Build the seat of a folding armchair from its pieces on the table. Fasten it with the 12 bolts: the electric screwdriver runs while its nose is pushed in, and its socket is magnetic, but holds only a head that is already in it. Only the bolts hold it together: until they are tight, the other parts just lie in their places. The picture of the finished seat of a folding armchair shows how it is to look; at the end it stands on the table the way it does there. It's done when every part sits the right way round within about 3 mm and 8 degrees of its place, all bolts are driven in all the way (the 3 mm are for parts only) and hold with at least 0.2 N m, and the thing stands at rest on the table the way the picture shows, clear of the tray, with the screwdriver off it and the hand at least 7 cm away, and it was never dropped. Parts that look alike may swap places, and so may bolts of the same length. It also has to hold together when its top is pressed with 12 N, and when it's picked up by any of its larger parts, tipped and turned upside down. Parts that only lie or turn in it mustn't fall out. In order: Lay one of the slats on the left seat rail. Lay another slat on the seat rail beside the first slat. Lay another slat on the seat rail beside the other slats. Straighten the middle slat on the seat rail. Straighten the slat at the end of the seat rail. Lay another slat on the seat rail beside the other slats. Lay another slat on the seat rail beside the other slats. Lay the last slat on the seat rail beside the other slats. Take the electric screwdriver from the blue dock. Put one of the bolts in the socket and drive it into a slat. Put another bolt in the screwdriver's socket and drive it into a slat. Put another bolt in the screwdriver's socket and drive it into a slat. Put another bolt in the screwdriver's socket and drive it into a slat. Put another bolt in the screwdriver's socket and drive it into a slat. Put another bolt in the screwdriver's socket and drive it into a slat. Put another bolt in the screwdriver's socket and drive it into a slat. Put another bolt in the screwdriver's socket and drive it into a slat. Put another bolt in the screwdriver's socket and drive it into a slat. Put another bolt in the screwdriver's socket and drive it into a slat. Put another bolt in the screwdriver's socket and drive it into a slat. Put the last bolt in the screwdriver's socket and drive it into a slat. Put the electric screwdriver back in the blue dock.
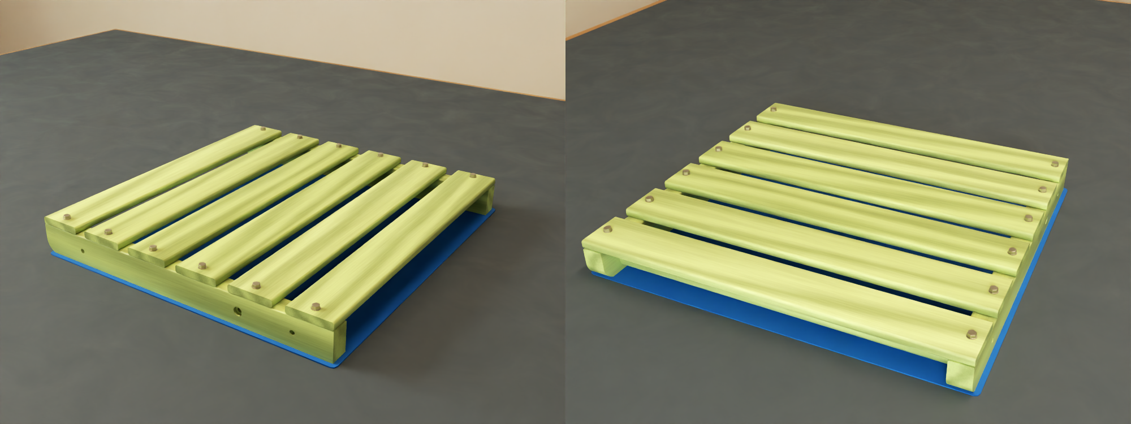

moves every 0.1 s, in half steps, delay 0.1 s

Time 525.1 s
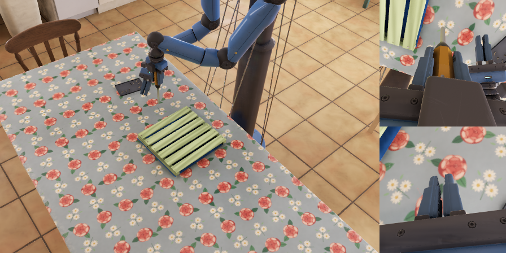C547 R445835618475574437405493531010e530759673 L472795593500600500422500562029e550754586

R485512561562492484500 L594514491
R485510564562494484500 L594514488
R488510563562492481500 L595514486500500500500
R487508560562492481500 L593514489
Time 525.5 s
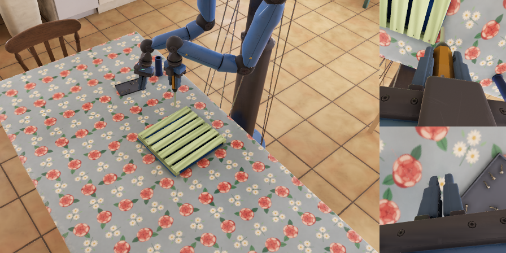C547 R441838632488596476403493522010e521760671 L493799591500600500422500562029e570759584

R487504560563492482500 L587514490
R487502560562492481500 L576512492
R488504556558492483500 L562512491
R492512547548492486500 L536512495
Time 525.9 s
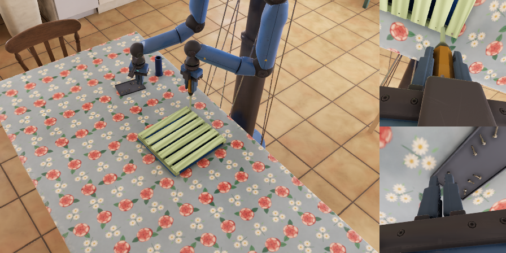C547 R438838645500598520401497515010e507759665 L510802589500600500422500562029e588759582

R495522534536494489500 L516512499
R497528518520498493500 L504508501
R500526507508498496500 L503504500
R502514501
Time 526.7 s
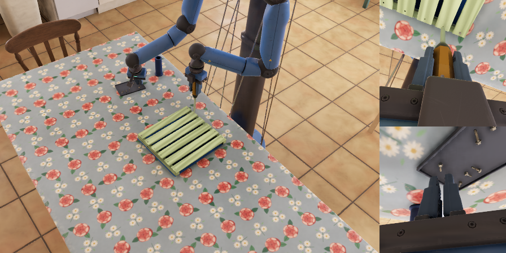C547 R437844650504593537401500512010e499757660 L512804589500600500422500562029e590759582

hold
hold
hold
hold
hold
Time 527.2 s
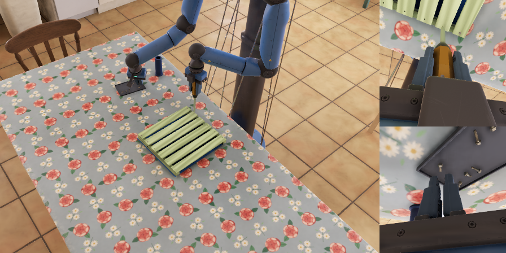C547 R437844650504593537401500512010e499757660 L512804588500600500422500562029e590759582

hold
hold
hold
hold
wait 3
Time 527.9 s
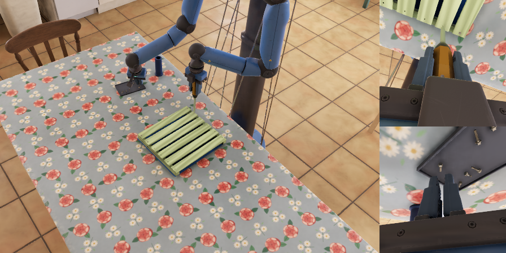C547 R437844650504593537401500512010e499757660 L512804589500600500422500562029e590759582

hold
hold
hold
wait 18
R502500501500508500500 L502500501
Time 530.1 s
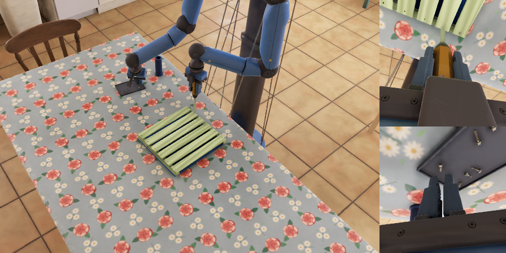C547 R437844650504593537401500512010e499757660 L512804588500600500422500562029e590759582

R503502500500520500500 L502502501
R504504498500532500500 L500502500
R504506498500540500500 L500502500
R504508498500536500500 L498504499
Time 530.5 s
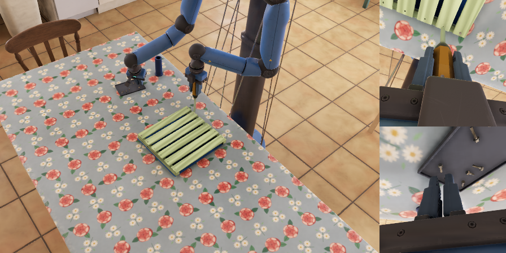C547 R438845649511593536405500530010e495756659 L512805589500600500422500562029e591759582

R501508498500524500500 L500504500
R503510500500514500500 L500504500
R500508500 L498504499
R500506500
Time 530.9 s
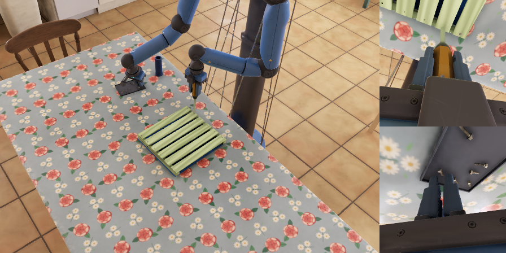C547 R438848649517593533411500545010e492755658 L512806588500600500422500562029e591759582

R501504498 L503498500
R501504498 L502498501
R498504499500500500490 L500500503
R499502502 L499498502
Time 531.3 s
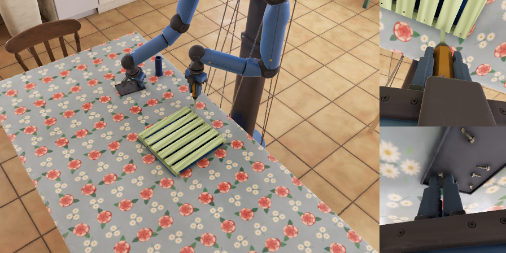C547 R439849649517593533411500545010e492755658 L512806588500600500422500562029e591759582

R499502502 L497498498
hold
L503498500
hold
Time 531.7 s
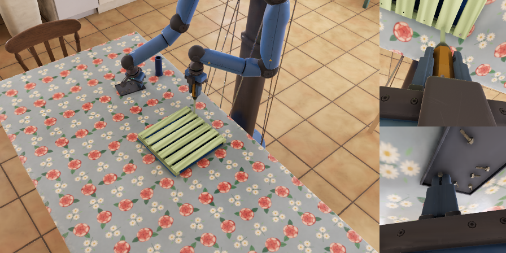C547 R438849649517593533411500545002e491755658 L512806588500600500422500562029e591759582

L499498504
R500496500
R498488499 L496498499
R494486495 L497500498
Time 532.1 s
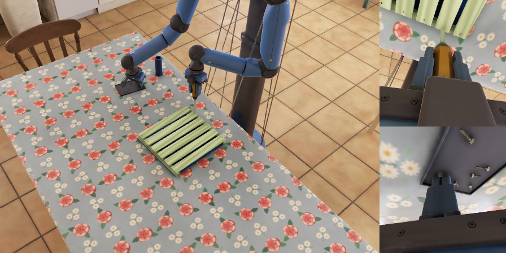C547 R438848649517593533411500545002e492755658 L512806589500600499422501562029e590759582

R488492489 L501500498
R490502487
R493512492500500500514
R498512499500500500508
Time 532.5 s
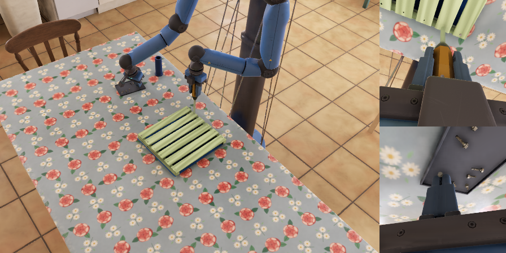C547 R436847647517593534411500545002e488753656 L512807588500600500422500562029e591759582

R498504499
hold
L500498500499500502500
hold
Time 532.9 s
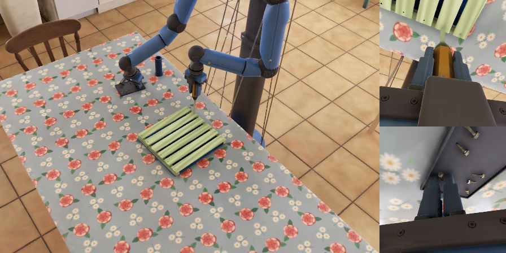C547 R436849647517593534411500545010e488753656 L512807588500600500422500562029e591759582

L500498500
hold
hold
R500502500496500502500
R500502500488500506500
